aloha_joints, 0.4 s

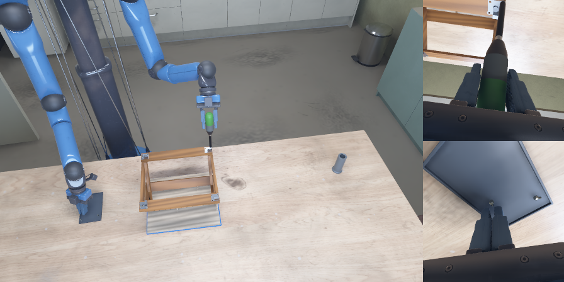R joints 4 7 64 -11 -60 47, 489 -282 787, 18 -19 -97, 72 69 0, 6. L joints 24 10 109 29 -89 -42, 571 315 1098, 59 -27 -76, 43 91 0, 38. Torso joints 832. Base. Camera 1428 -93 2051, -60 29 -74, 46 89 -3
[0.420, 0.171, 1.905, 0.515, -1.562, -0.726, 0.40, 0.070, 0.122, 1.119, -0.198, -1.046, 0.816, 0.06, 0.832, 0.000, 0.000, 0.000]

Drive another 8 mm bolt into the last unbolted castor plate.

[0.419, 0.174, 1.907, 0.513, -1.570, -0.721, 0.30, 0.070, 0.123, 1.119, -0.198, -1.047, 0.817, 0.09, 0.832, 0.000, 0.000, 0.000]
